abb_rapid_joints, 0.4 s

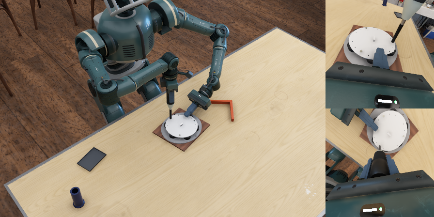R joints 92 20 -87 109 -87 93 27, 372 -20 176, 0 0 -100, 88 -47 0, 37. L joints 48 52 -81 102 -42 30 -89, 409 53 39, 9 -93 -37, -100 -9 0, 0. Torso joints 339. Base. Camera 1393 -872 1432, -55 44 -71, 64 77 -2
T_ROB_R: MoveAbsJ [92.1,20.4,-86.6,109.2,-86.8,93.2,27.3], vmax, fine, tool0;
T_ROB_R: g_MoveTo 37.2;
T_ROB_L: MoveAbsJ [48.1,51.8,-81.0,101.6,-42.3,30.1,-89.4], vmax, fine, tool0;
T_ROB_L: g_MoveTo 0.0;
Set_torso [339.0];
Set_base [0.0,0.0,0.0];

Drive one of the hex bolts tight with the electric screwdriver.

T_ROB_R: MoveAbsJ [92.3,20.4,-86.6,109.1,-86.5,93.2,33.5], vmax, fine, tool0;
T_ROB_R: g_MoveTo 27.3;
T_ROB_L: MoveAbsJ [48.3,51.7,-81.6,101.3,-42.9,29.9,-89.0], vmax, fine, tool0;
Set_base [0.0,0.2,0.0];
